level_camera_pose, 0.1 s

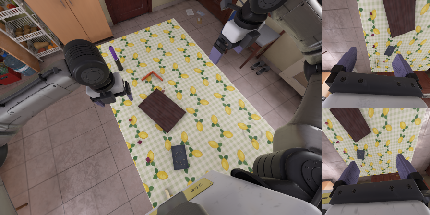R 226 304 323, 0 100 0, 88 0 48, 94. L -163 376 183, 0 100 0, 97 0 25, 91. Base. Camera 839, 0 93 36, 100 0 0
R556576331500600500588500548094 L459594296500600500597500525091 B500500500

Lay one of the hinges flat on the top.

L459606291501600500599499512084
